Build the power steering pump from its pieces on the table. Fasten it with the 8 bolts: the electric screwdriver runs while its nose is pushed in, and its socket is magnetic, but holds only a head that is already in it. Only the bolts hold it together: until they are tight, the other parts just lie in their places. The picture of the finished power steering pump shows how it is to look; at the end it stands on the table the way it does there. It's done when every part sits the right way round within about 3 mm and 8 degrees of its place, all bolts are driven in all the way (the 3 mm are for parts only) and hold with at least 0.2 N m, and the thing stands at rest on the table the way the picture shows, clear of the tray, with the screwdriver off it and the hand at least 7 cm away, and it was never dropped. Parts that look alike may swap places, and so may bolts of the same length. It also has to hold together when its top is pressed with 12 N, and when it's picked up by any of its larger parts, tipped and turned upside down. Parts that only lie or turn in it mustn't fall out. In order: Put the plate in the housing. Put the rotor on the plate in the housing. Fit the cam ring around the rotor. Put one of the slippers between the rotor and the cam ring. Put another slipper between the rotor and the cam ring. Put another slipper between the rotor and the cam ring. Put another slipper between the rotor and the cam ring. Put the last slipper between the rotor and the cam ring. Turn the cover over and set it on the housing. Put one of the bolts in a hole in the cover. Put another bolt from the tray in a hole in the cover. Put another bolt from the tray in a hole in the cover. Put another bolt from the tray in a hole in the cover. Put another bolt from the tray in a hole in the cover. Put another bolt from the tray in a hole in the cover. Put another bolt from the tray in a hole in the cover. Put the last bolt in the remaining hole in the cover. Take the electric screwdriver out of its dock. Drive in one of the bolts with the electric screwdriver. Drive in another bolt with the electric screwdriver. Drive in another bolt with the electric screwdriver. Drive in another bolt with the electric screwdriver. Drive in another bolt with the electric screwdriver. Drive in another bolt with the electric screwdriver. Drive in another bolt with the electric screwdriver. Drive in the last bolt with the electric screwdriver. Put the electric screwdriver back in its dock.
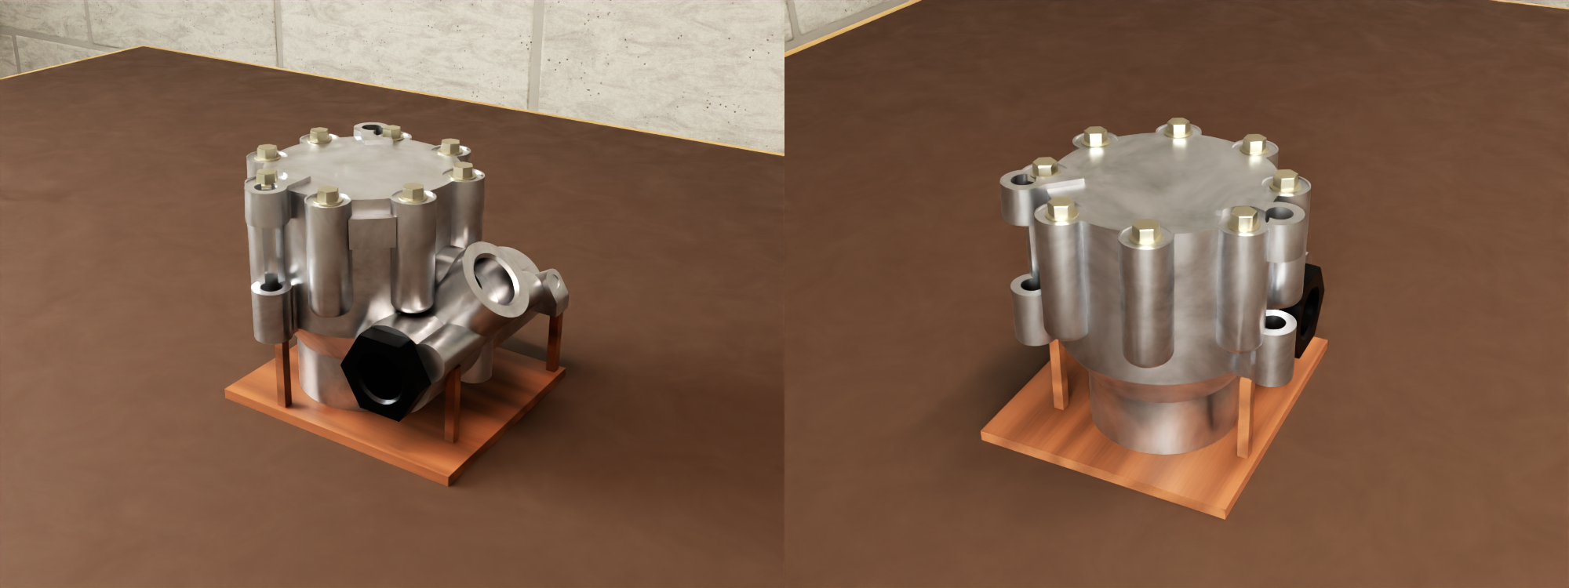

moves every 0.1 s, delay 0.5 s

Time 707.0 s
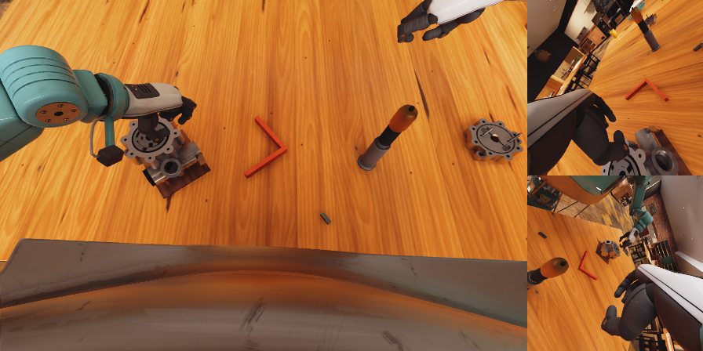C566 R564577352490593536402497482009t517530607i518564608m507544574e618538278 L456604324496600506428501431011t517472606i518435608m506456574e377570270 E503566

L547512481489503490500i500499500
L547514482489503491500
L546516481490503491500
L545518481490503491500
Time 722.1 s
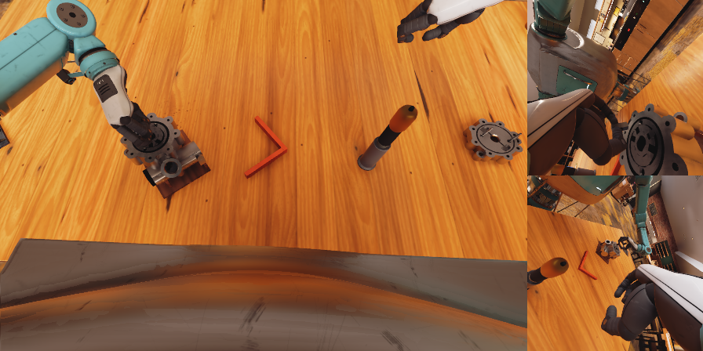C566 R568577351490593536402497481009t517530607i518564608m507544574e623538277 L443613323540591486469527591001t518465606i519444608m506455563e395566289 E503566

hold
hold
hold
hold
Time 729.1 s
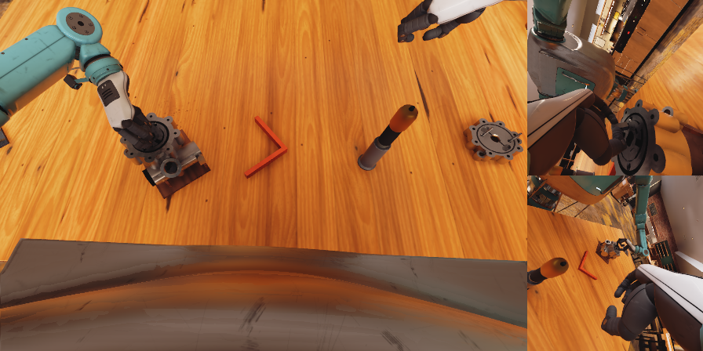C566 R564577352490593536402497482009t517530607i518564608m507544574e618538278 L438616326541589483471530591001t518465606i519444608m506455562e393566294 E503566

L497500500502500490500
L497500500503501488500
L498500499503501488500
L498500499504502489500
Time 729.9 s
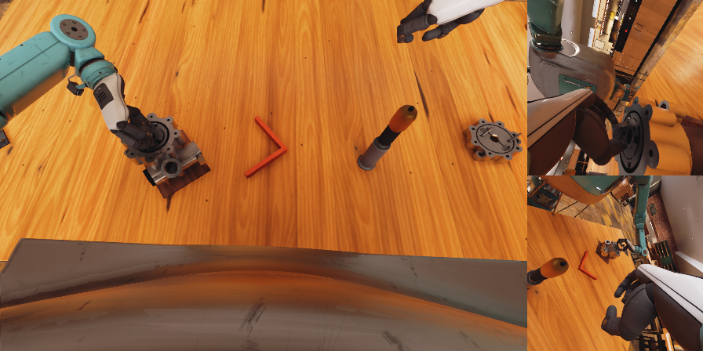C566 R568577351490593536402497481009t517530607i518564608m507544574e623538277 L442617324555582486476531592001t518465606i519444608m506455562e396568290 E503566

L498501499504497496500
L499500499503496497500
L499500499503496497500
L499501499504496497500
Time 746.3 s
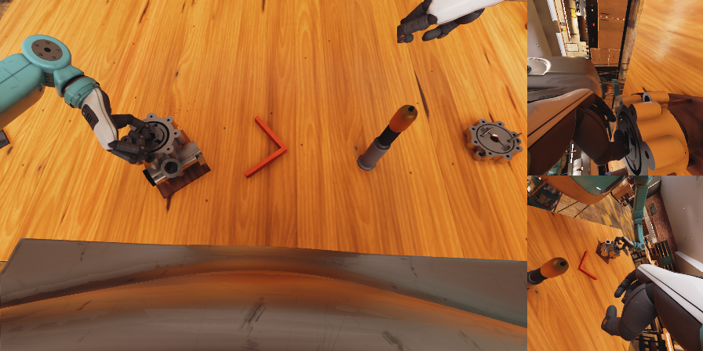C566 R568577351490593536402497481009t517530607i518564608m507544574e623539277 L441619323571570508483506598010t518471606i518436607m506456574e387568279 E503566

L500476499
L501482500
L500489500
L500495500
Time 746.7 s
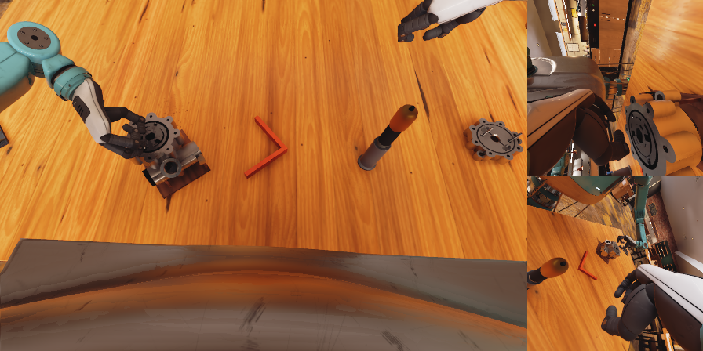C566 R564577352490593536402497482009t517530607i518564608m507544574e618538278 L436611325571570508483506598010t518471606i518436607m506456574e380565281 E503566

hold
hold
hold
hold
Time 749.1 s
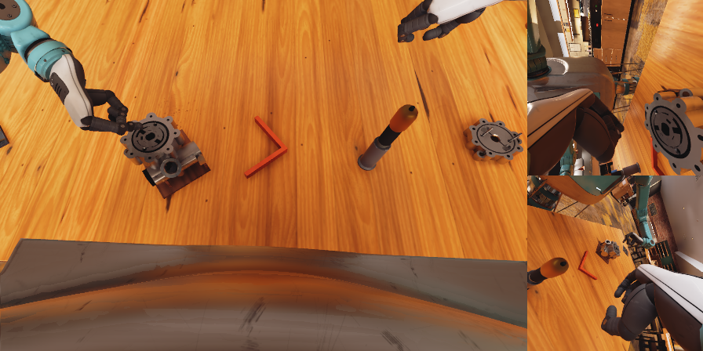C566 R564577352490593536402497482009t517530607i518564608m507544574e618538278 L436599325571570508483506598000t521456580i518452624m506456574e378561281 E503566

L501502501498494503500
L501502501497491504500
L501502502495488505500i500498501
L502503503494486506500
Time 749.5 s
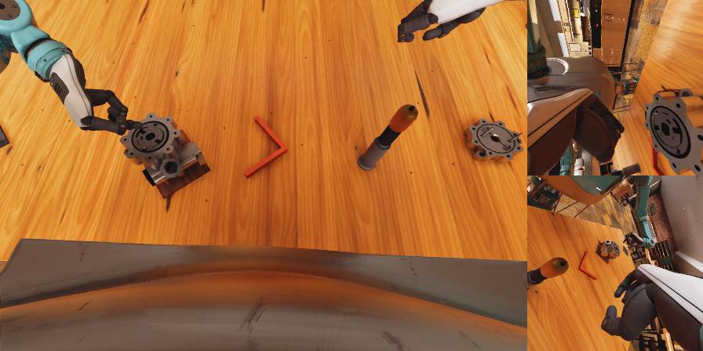C566 R564577352490593536402497482009t517530607i518564608m507544574e618538278 L436599325571570508483506598000t521456580i517454624m506456574e378561281 E503566

L501504504493485507500
L501504504492484507500e495494496
L501504504492484507500
L502504504492484506500
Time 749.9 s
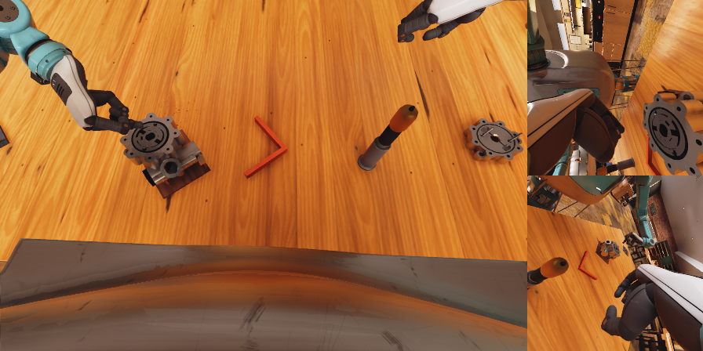C566 R564577352490593536402497482009t517530607i518564608m507544574e618538278 L437600325567573512475508596000t521456580i518455624m506456574e377561280 E503566

L502505504491484505500
L501505504491483505500
L501504504491483505500
L501504504490484504500
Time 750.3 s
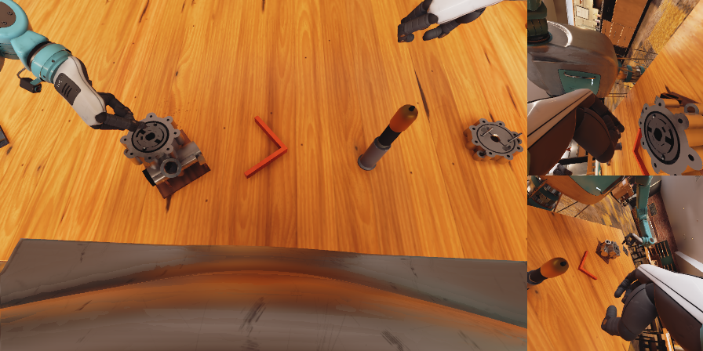C566 R564577352490593536402497482009t517530607i518564608m507544574e618538278 L437602327557580517454514588000t521456580i518453624m506456574e375559278 E503566

L501505504490484503500
L501505504490483503500
L501505503490483502500
L501505503490484501500
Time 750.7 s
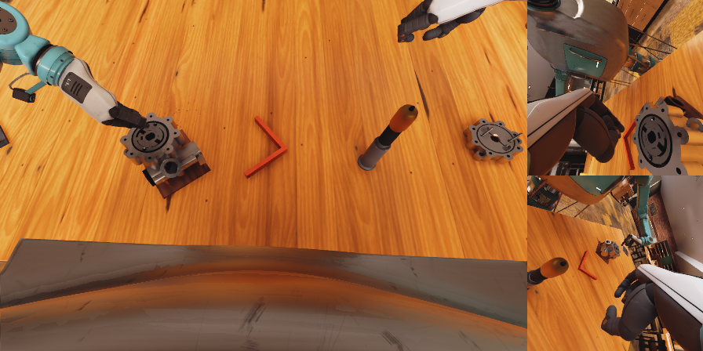C566 R564577352490593536402497482009t517530607i518564608m507544574e618538278 L437604329545587519433519572000t521456580i518453624m506456574e374558276 E503566

L500506503490484500500
L500506503490484500500
L500506502490484500500
L500506502490484499500
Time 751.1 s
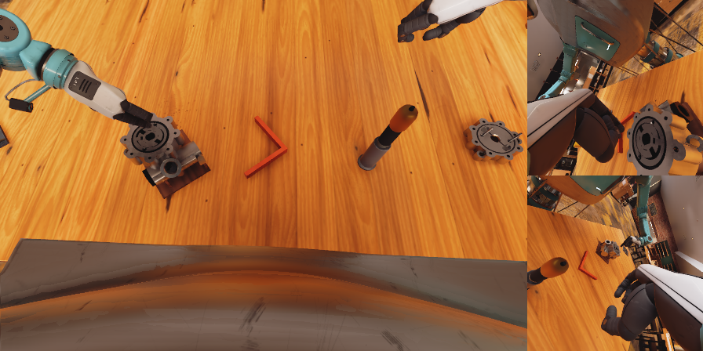C566 R564577352490593536402497482009t517530607i518564608m507544574e618538278 L437606330536592516417524550000t521456580i518453624m506456574e373558275 E503566

L500507502491486499500e498497496
L500508501493489499500
L500507501495492499500
L500508500496494499500
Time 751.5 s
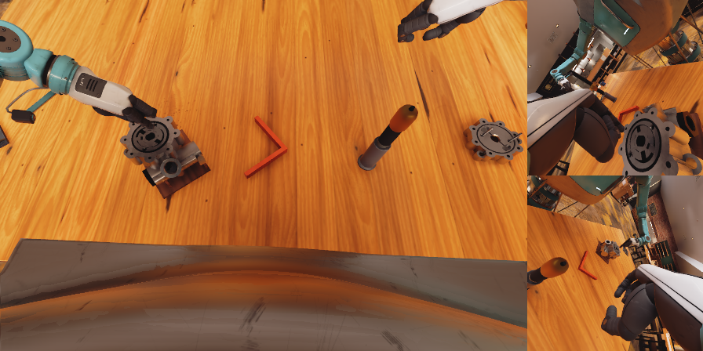C566 R564577352490593536402497482009t517530607i518564608m507544574e618538278 L437609331532594510408529526000t521456580i518453624m506456574e372558273 E503566

L500505501
L500504500
L500502500500500500500
hold
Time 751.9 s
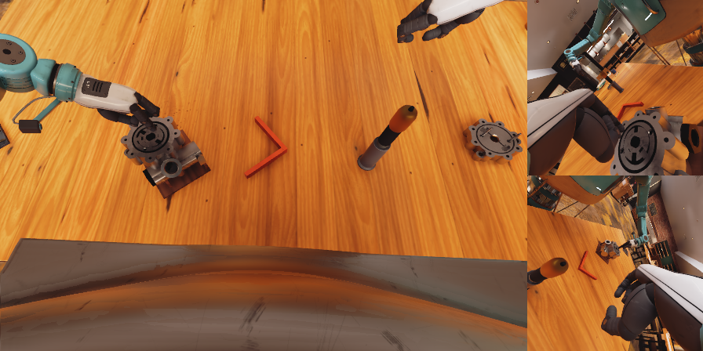C566 R568577351490593536402497481009t517530607i518564608m507544574e623538277 L442612330532595504405531502000t521456580i518453624m506456574e376558269 E503566

hold
hold
hold
hold
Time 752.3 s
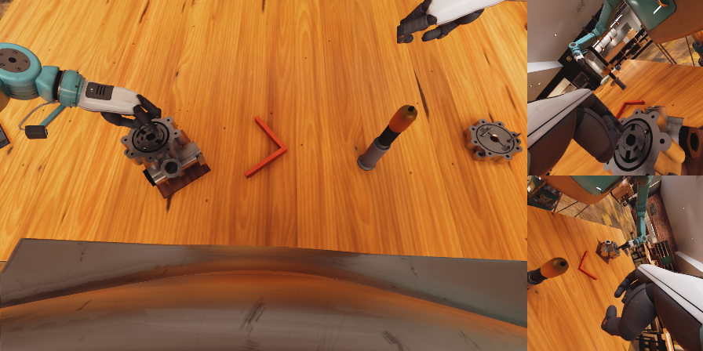C566 R568578351490593536402497481009t517530607i518564608m507544574e623538277 L442615330532595502405532496000t521456580i518453624m506456574e376559268 E503566

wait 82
L501502500
L501503500
L501504500
L501504501
L501504501
L500503500
hold
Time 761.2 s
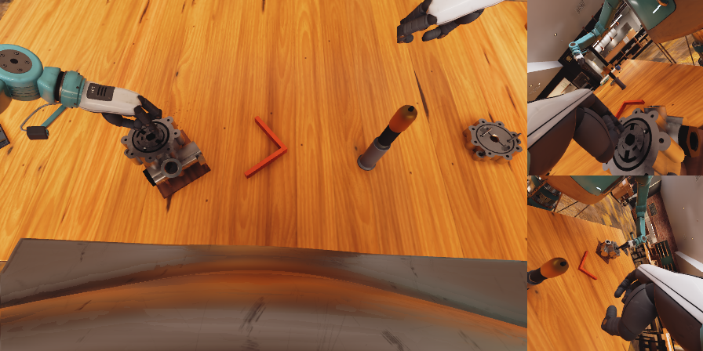C566 R568577351490593536402497481009t517530607i518564608m507544574e623538277 L442616330532595502405532495000t521456580i518453624m506456574e377560269 E503566

L501501500500499500500
hold
L501500500
Li499499500
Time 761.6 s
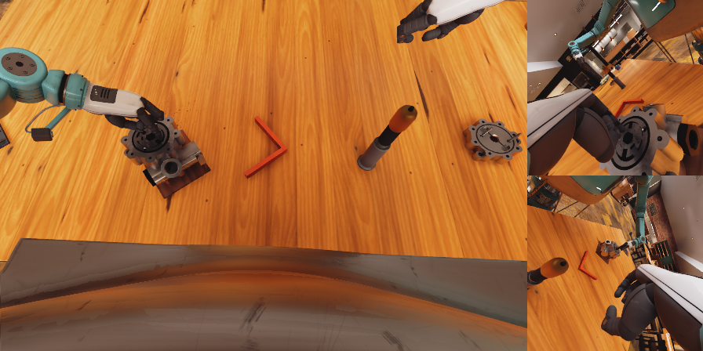C566 R568577351490593536402497481009t517530607i518564608m507544574e623538277 L442617330532595502405532495000t521456580i518453624m506456574e377561269 E503566

L501500500
hold
L501500500
L501500500i500498501
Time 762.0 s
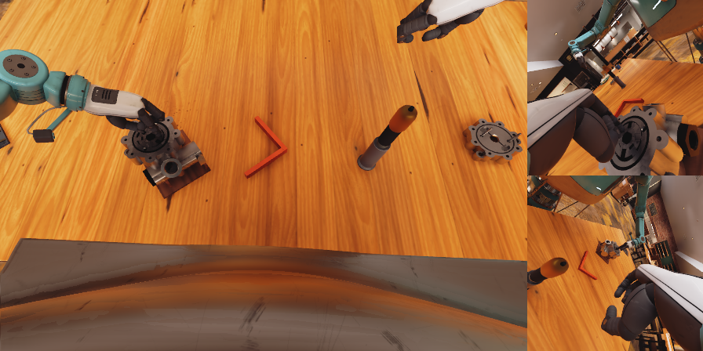C566 R568577351490593536402497481009t517530607i518564608m507544574e623538277 L442618330532595502406532495000t521456580i518453624m506456574e377561269 E503566

hold
hold
hold
hold
hold
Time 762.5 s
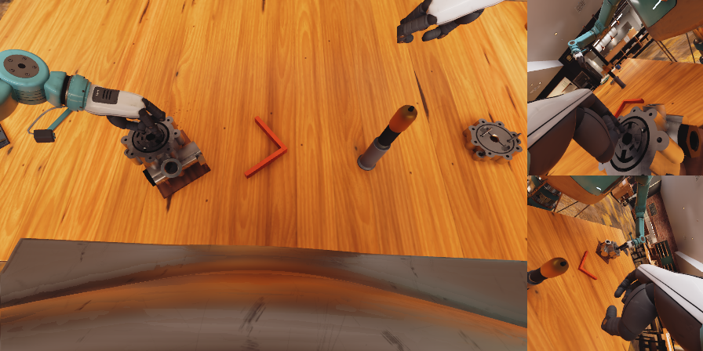C566 R568577351490593536402497481009t517530607i518564608m507544574e623538277 L443618330532595502406532495000t521456580i518454624m506456574e377561269 E503566

hold
hold
hold
hold
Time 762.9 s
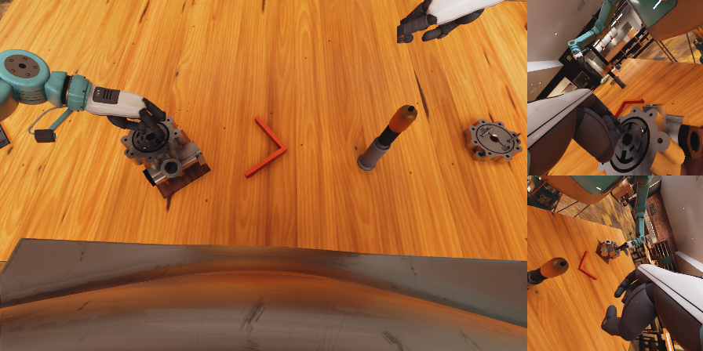C566 R568577351490593536402497481009t517530607i518564608m507544574e623538277 L443618330532595502406532495000t521456580i518452625m506456574e377561269 E503566

hold
hold
hold
hold
hold
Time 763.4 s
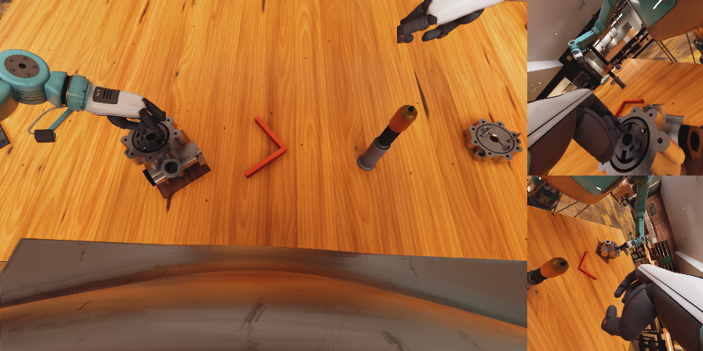C566 R568577351490593536402497481009t517530607i518564608m507544574e623538277 L443618330532595502406532495000t521456580i518452625m506456574e377561269 E503566

hold
hold
hold
hold
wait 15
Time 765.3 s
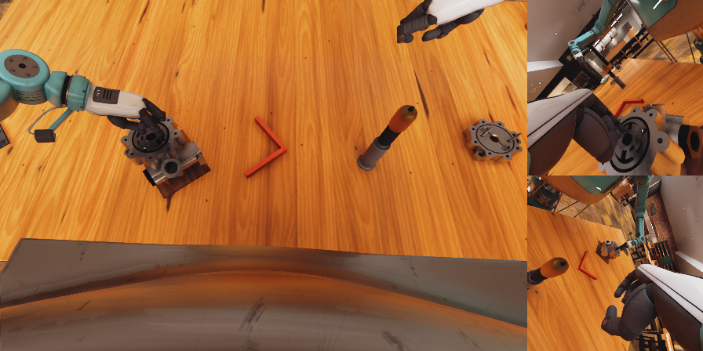C566 R568577351490593536402497481009t517530607i518564608m507544574e623538277 L443618330532595502406532495000t521456580i518452625m506456574e377561269 E503566

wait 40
L499500500
L498500500
L497500499
L497500499
L498501499
hold
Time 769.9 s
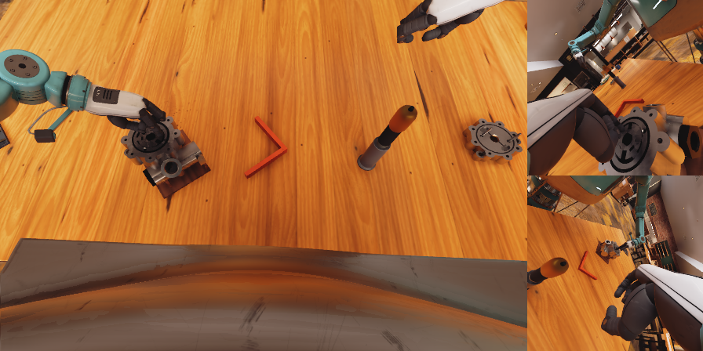C566 R568577351490593536402497481009t517530607i518564608m507544574e623538277 L443618330532595502406532495000t521456580i518452625m506456574e377561269 E503566

hold
L500502500
hold
hold
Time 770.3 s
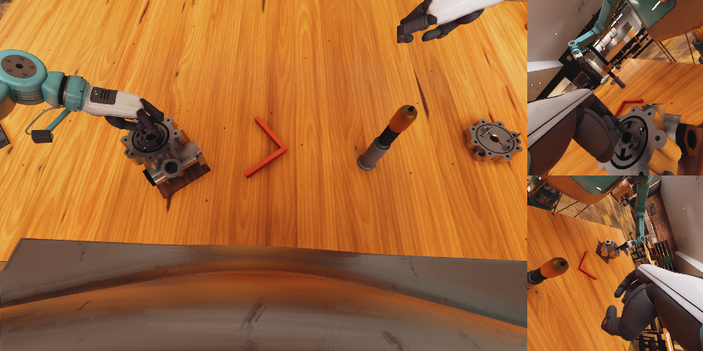C566 R568577351490593536402497481009t517530607i518564608m507544574e623538277 L442617330532595503406532495000t521456580i518452625m506456574e377561268 E503566

L500503500
Li499501500
L500500500
L500500500
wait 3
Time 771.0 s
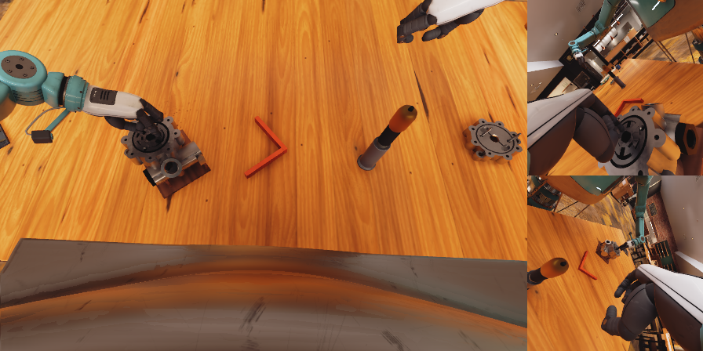C566 R568577351490593536402497481009t517530607i518564608m507544574e623538277 L442618330532595503406533495000t521456580i517452625m506456574e377561268 E503566

Li499498501
hold
hold
hold
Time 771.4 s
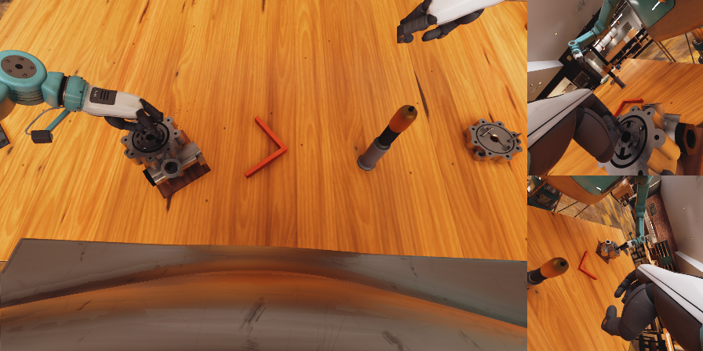C566 R568577351490593536402497481009t517530607i518564608m507544574e623538277 L442618330532595502406532495000t521456580i517454624m506456574e377561268 E503566

hold
Li500501500
hold
Li499500500
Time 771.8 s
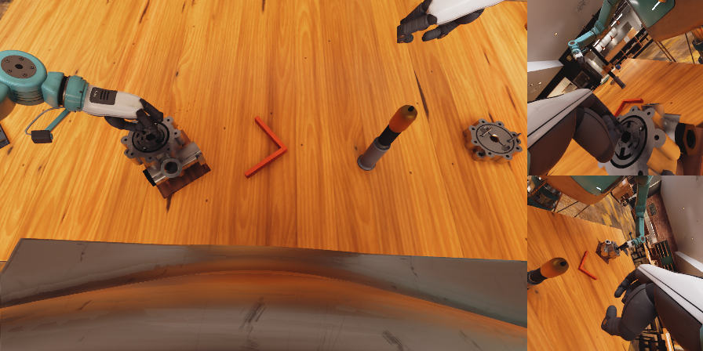C566 R568577351490593536402497481009t517530607i518564608m507544574e623538277 L442618330532595502406532495000t521456580i517452625m506456574e377561268 E503566

Li500499500
Li500499500
hold
hold
hold
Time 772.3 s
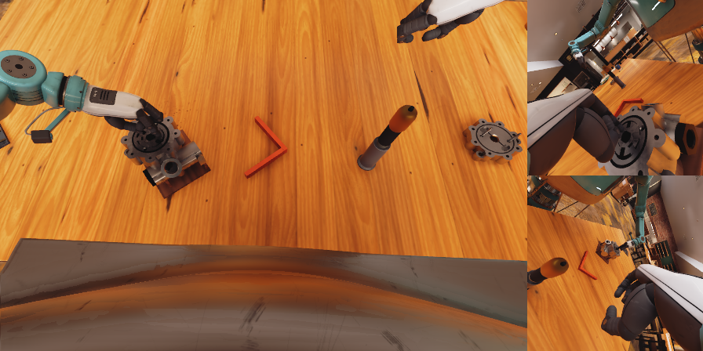C566 R568577351490593536402497481009t517530607i518564608m507544574e623538277 L442618330532595502406532495000t521456580i517452624m506456574e377561268 E503566

hold
hold
Li499497501
hold
Li499496501
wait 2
Li499496501
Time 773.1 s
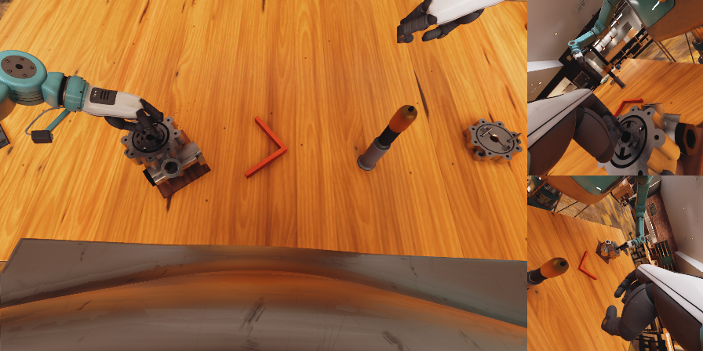C566 R568577351490593536402497481009t517530607i518564608m507544574e623538277 L442618330532595502406532495000t521456580i518454624m506456574e377561268 E503566

Li499495501
hold
Li499495502
Li499494502
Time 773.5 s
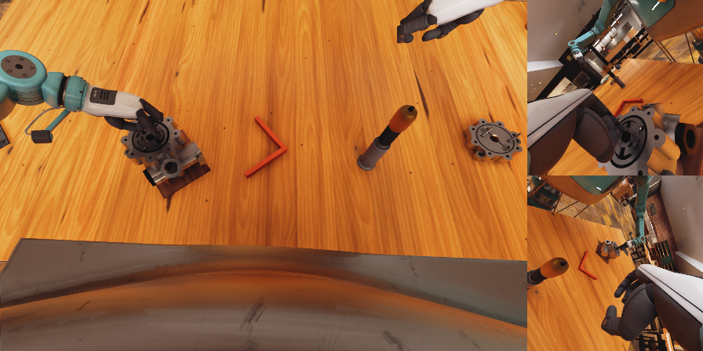C566 R568577351490593536402497481009t517530607i518564608m507544574e623538277 L442618330532595502406532495000t521456580i517453624m506456574e377561268 E503566

Li499496501
hold
hold
Li501505498
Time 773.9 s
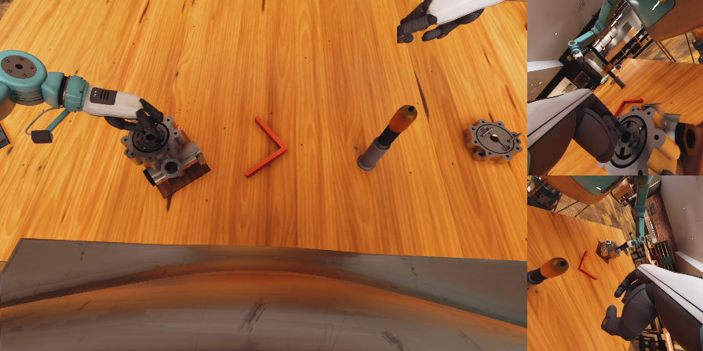C566 R568577351490593536402497481009t517530607i518564608m507544574e623538277 L442618330532595502406532495000t521456580i517453624m506456574e377561268 E503566

Li501506498
Li501507498
Li499497501
Li500499500
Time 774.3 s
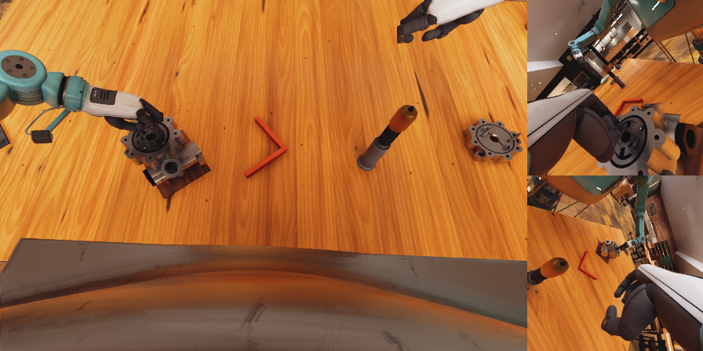C566 R568577351490593536402497481009t517530607i518564608m507544574e623538277 L442618330532595502406532495000t521456580i517448626m506456574e377561268 E503566

Li500501500
Li500499500
Li500499500
hold
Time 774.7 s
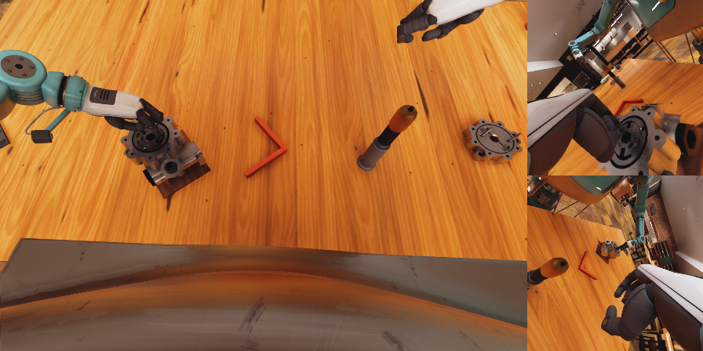C566 R568577351490593536402497481009t517530607i518564608m507544574e623538277 L442618330532595502406532495000t521456580i517453624m506456574e377561268 E503566

hold
Li500502500
hold
hold
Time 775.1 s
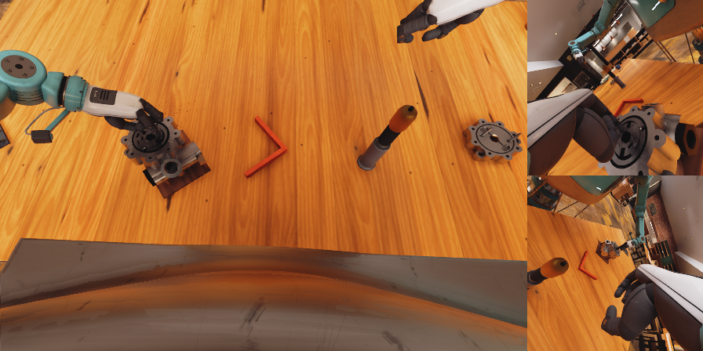C566 R568577351490593536402497481009t517530607i518564608m507544574e623538277 L442618330532595502406532495000t521456580i517452624m506456574e377561268 E503566

Li500502499
Li500501500
hold
hold
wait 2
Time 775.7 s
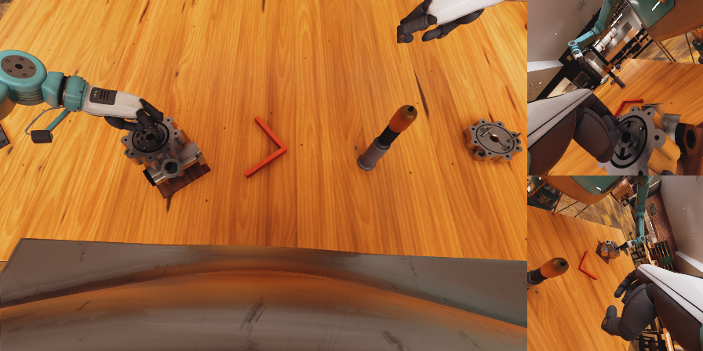C566 R568577351490593536402497481009t517530607i518564608m507544574e623538277 L442618330532595502406532495000t521456580i517453624m506456574e377561268 E503566

Li500499500
hold
Li500501500
Li500498500
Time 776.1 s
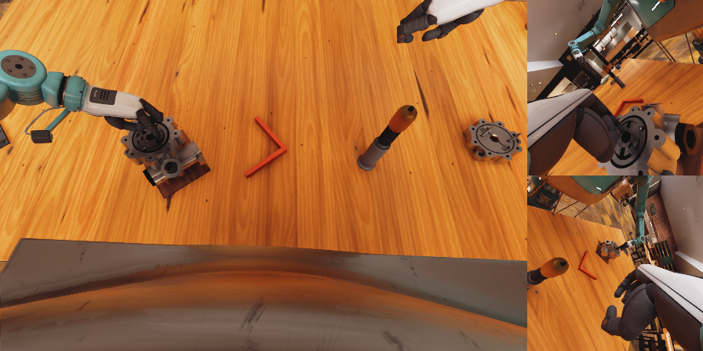C566 R568577351490593536402497481009t517530607i518564608m507544574e623538277 L442618330532595502406532495000t521456580i517453624m506456574e377561268 E503566

hold
Li500499500
Li499496501
Li500502499
Li500504499
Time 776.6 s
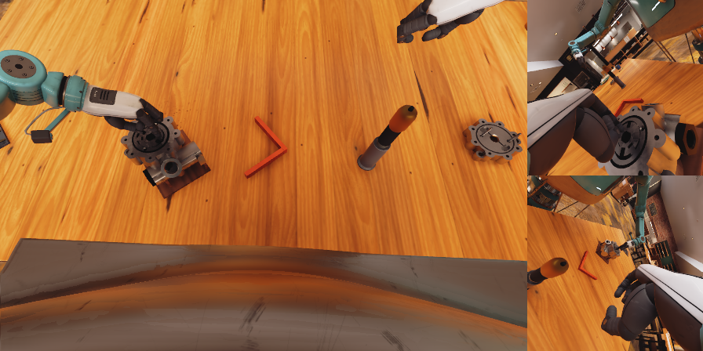C566 R568577351490593536402497481009t517530607i518564608m507544574e623538277 L442618330532595502406532495000t521456580i517452624m506456574e377561268 E503566

Li501506498
Li499500500
Li500503499
hold
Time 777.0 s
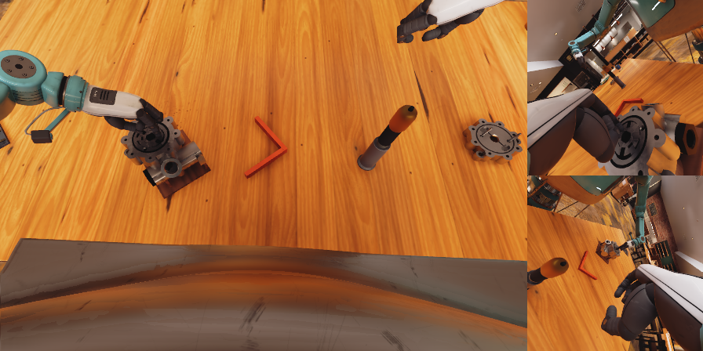C566 R568577351490593536402497481009t517530607i518564608m507544574e623538277 L442618330532595502406532495000t521456580i517451624m506456574e377561268 E503566

Li501504499
Li501505498
Li501506497
hold
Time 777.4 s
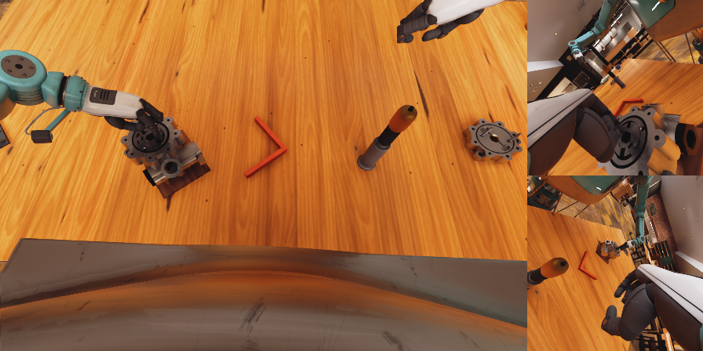C566 R568577351490593536402497481009t517530607i518564608m507544574e623538277 L442618330532595502406532495000t521456580i518454623m506456574e377561268 E503566

Li501504498
hold
hold
hold
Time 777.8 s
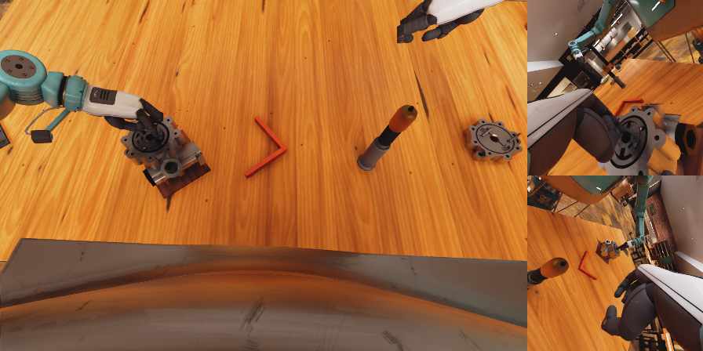C566 R568577351490593536402497481009t517530607i518564608m507544574e623538277 L442618330532595502406532495000t521456580i518456623m506456574e377561268 E503566

Li499499501
Li498493503
Li499494503
hold
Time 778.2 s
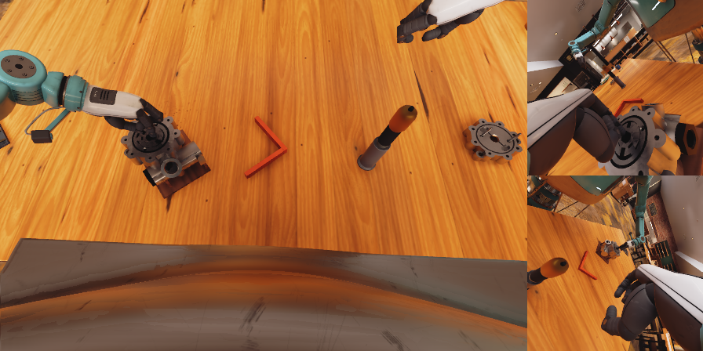C566 R568577351490593536402497481009t517530607i518564608m507544574e623538277 L442618330532595502405532495000t521456580i519461620m506456574e377561268 E503566

L501501500i499493503
L501502500
Li498489504
L502502500i497488504
Li497487504
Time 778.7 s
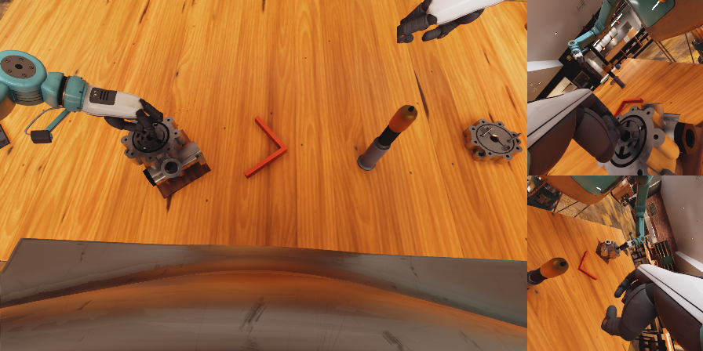C566 R568577351490593536402497481009t517530607i518564608m507544574e623538277 L441618330532595502405532495000t521456580i519460622m506456574e377561268 E503566

Li499495501
hold
L502502500i499495502
Li499493502
L502501500i499494502
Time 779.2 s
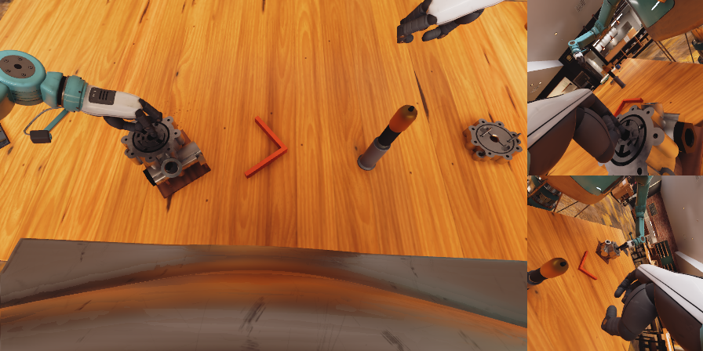C566 R568577351490593536402497481009t517530607i518564608m507544574e623538277 L441618330532595503405532495000t520456580i517453624m506456574e377561268 E503566

Li499496501
L502502500
L502502500i499497501
L502501500i499495502
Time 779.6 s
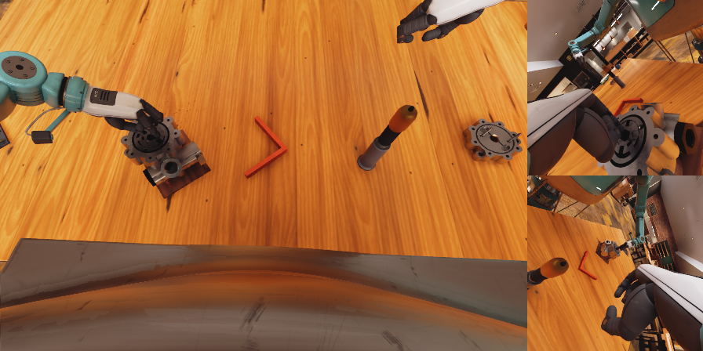C566 R568577351490593536402497481009t517530607i518564608m507544574e623538277 L442618330532595503406532495000t521456580i517453624m506456574e377561268 E503566

hold
L502502501
Li499493502
L502501500
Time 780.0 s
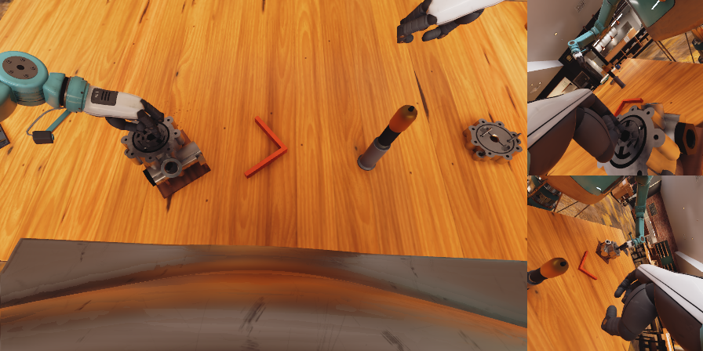C566 R568577351490593536402497481009t517530607i518564608m507544574e623538277 L442618330532595502406532495000t521456580i517453624m506456574e377561268 E503566

Li498491502
hold
hold
hold
Le513535489
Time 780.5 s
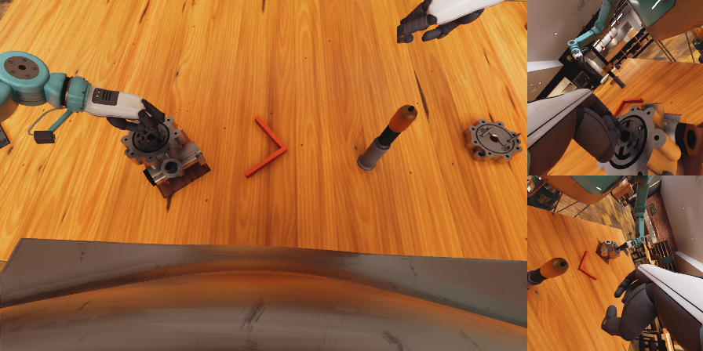C566 R568577351490593536402497481009t517530607i518564608m507544574e623538277 L442618330532595502405532495000t521456580i518455624m506456574e377561269 E503566

hold
Li499494502
Li499496501
Li499497501
Li500499500
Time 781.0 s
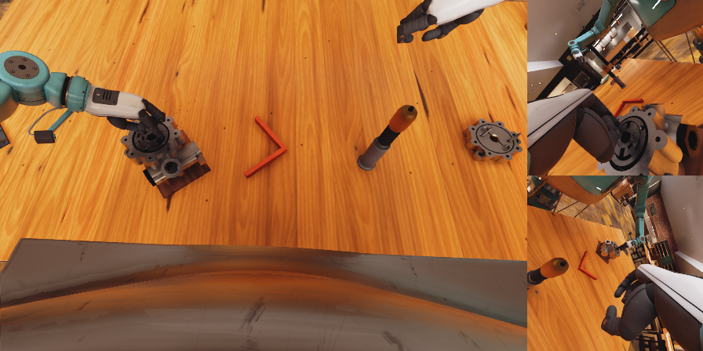C566 R568577351490593536402497481009t517530607i518564608m507544574e623538277 L443618330532595503406532495000t521456580i517452624m506456574e377561269 E503566

hold
Li500499500
hold
Li500501500
